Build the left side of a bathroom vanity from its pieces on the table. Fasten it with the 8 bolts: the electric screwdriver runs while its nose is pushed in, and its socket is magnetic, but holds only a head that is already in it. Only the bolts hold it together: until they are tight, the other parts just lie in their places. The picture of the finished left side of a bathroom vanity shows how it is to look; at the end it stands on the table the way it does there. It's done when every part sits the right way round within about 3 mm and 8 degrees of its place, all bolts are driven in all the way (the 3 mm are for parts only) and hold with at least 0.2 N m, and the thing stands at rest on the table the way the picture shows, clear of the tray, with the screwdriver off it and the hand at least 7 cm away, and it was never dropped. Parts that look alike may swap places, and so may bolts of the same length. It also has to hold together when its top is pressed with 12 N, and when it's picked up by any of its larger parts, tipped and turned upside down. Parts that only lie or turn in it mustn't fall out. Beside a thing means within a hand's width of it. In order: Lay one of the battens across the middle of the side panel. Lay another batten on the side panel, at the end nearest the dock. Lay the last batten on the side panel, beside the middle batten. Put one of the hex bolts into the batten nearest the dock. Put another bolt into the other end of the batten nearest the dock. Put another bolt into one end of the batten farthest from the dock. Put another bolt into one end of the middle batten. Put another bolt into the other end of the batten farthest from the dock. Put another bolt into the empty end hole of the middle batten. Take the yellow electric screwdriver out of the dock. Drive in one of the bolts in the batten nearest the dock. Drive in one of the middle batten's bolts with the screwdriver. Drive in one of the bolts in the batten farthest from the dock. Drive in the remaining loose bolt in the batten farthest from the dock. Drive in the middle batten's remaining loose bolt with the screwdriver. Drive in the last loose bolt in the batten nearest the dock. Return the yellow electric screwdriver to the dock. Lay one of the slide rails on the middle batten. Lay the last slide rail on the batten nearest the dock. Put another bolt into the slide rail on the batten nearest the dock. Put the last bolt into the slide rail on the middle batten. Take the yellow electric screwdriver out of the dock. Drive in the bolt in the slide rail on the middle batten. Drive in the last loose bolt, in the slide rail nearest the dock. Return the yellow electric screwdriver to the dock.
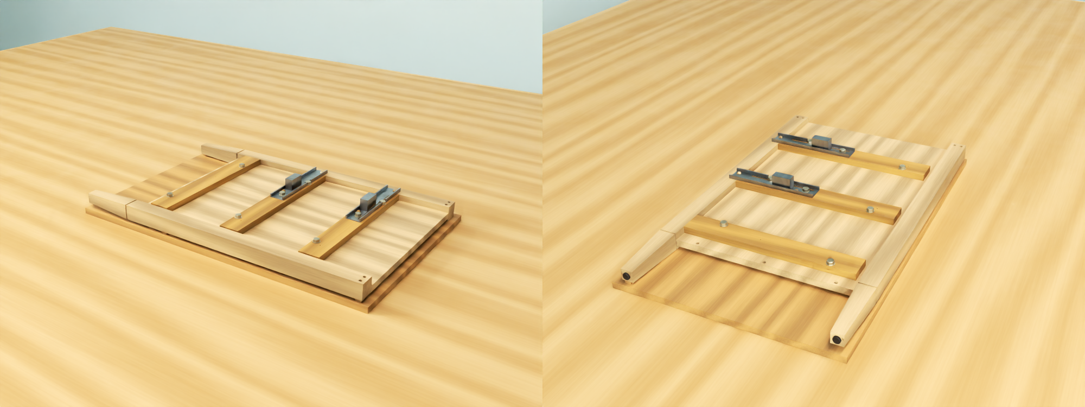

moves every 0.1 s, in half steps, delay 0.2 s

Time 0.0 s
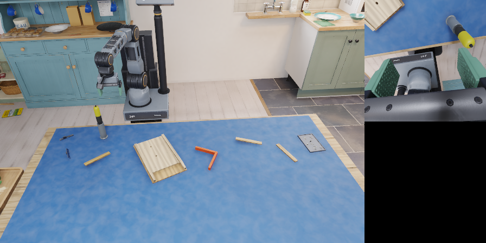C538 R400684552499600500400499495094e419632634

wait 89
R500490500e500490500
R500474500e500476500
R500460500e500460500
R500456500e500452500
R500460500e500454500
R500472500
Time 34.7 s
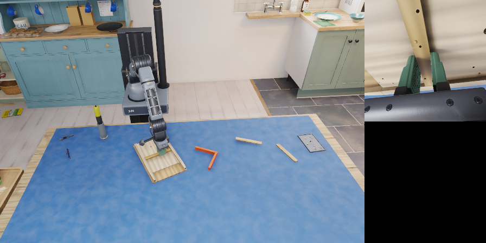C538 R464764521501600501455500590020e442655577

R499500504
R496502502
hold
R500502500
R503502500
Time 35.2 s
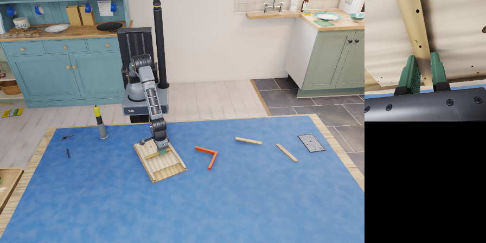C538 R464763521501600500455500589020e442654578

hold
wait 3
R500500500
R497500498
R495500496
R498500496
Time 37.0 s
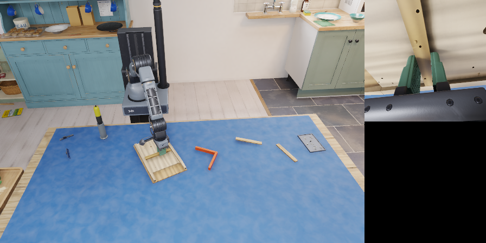C538 R464764521501600500455501589020e442654577

R501500496
R502500497
R503500500
hold
R502500501
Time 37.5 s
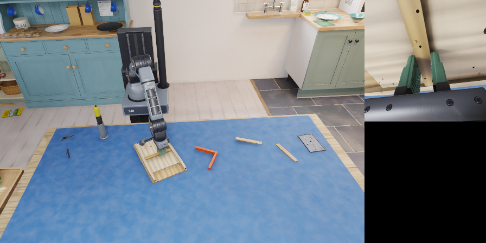C538 R464764521501600501456500590020e442655577

hold
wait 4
R500502500
hold
R500504500
R500504500
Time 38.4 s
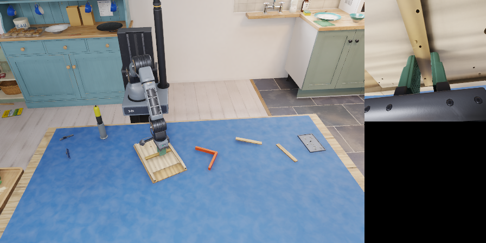C538 R464764521501600500456500590020e442655577

R498504499
R498504499
hold
R500502500
hold
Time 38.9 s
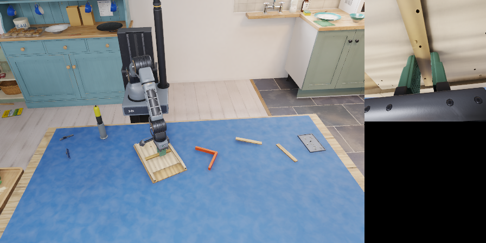C538 R464765521501600500455500590020e442655577

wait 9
R500500500500500500514
R500500500500500500511
hold
hold
hold
R499492502
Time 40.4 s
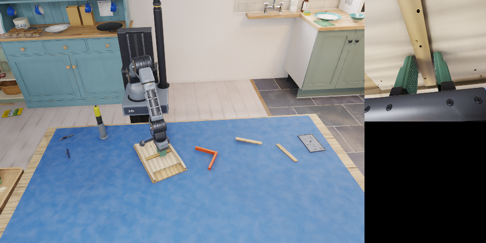C538 R464765521501600500455500590029e442655577

R499482502500500500525
R499478502
R500478500
R500480500
R501482498
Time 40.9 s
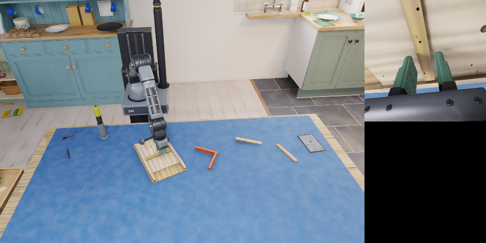C538 R464762521501600500455500590034e442653578

R500488500
hold
R500500500
hold
hold
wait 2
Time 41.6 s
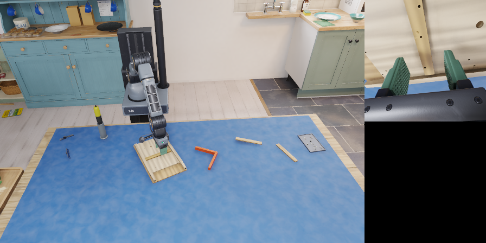C538 R464758521501600500455500590056e441652579

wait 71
R499498502
R498486503498500499500
R494474511500500497500
R489466530501500496500
R483464550505498494500
R475462567506498492500
R468466576507498491500
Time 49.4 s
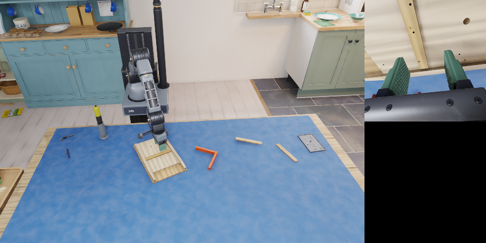C538 R462753525503600500455501589056e440647583

R466472585509498489500
R466476591510498487500
R469478590509500489500
R471480585507500491500
R476484573506500492500
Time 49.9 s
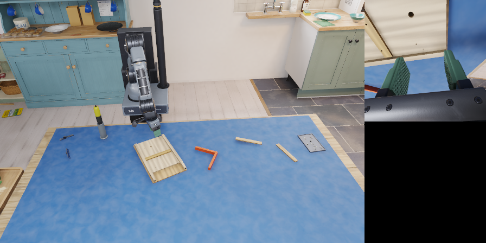C538 R454745547513599507454500589056e432634596

R478484564505502491500
R481486554503502492500
R484490543504502495500
R490496533502502497500
R491496524
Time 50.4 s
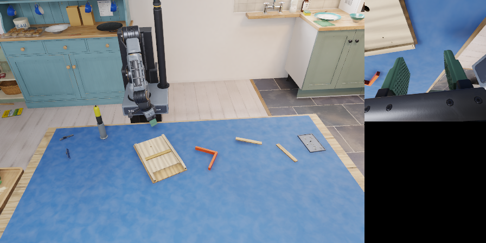C538 R448741564521597510455500589056e426626610

R496498512501500498500
hold
R500500500
hold
hold
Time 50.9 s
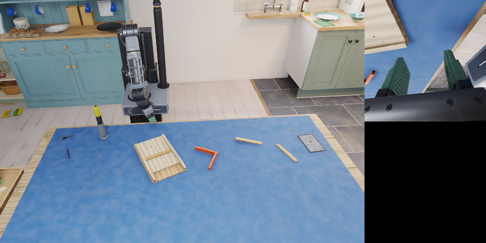C538 R447740568522597511455500589056e425625613

B500500502
R504500501 B500500507
R510500503500498500500 B500500514
R513500506500496500500 B500500522
R515500507500494500500 B500500528
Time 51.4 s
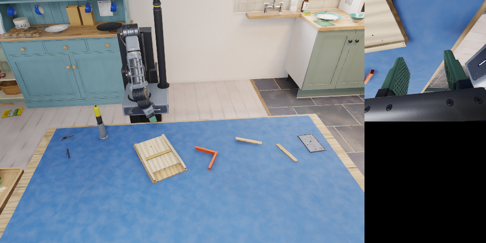C538 R449740569522597512454500589056e425625614

R517500508500494500500 B500500534
R518500506500494500500 B500500539
R517500508500494500500 B500500546
R515500510500494500500 B500500551
R514500508500494500500 B500500556
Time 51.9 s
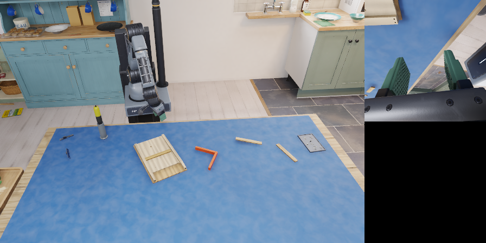C538 R462740575520597515440500580056e431625615

R514500508 B500500561
R511500509500496500500 B500500566
R510500510500494500500 B500500570
R510500510 B500500574
R508500509501496498500 B500500578
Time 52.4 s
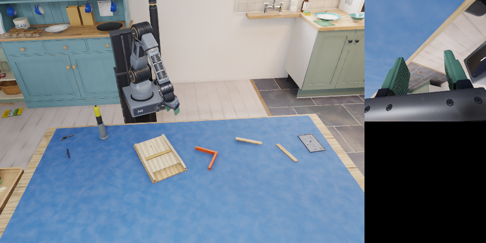C538 R481740590515597520421500561056e440625619

R507500508 B500500580
R505500507500496500500 B500500583
R505498507 B500500585
R502498507500498500500 B500500587
R501500506 B500500587
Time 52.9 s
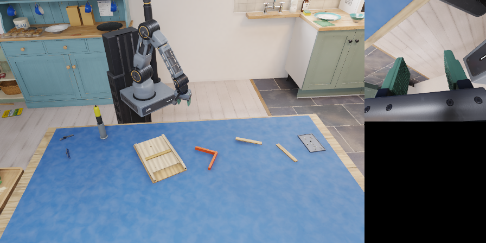C538 R499740613507597524405499532056e449625627

R502500504500498500500 B500500588
B500500589
B500500588
B500500586
R498500499 B500500585
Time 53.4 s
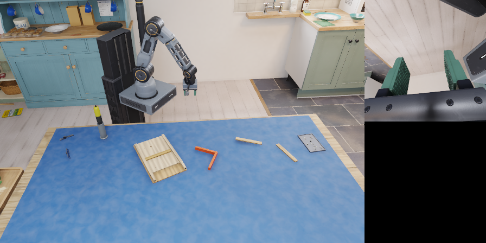C538 R507740641499597525400499499056e456625638

R498500496 B500500583
R499500494500502500500 B500500580
R501500493 B500500577
R502500491500504500500 B500500573
R503500490 B500500569
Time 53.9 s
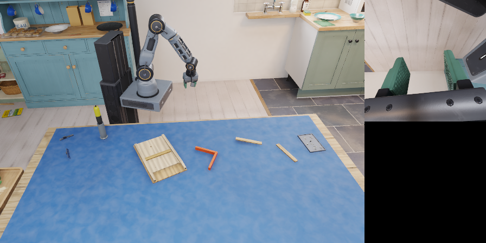C538 R507740668492597523405499470056e459625650

R503500490500504500500 B500500565
R503500490500504500500 B500500560
R504500488500504500500 B500500555
R506500487500504500500 B500500550
R507500485500504500500 B500500544
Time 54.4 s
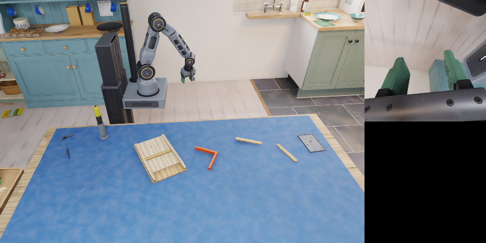C538 R501740686487597521413499450056e458625659

R507500485500506500500 B500500538
R507500485500506500500 B500500531
R508500483500506500500 B500500525
R508500483500506500500 B500500519
R508500483500506500500 B500500512
